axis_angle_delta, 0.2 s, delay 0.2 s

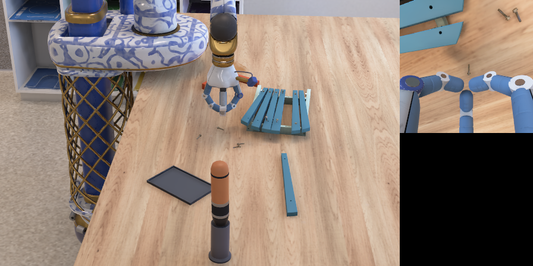R 299 -397 53, 0 0 -100, -83 -56 0, 9, tips 0 -13 133, 11 6 133, -10 6 132. Base. Camera 364 -2064 903, -7 87 -48, 100 8 0

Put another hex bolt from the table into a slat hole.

position: -1.0 0.1 -2.4; rotation: -0.02 0.41 0.91 0.2; gripper: 0.9; thumb: 0.0 0.0 0.0; index: 0.0 0.0 0.0; middle: 0.0 0.0 0.0
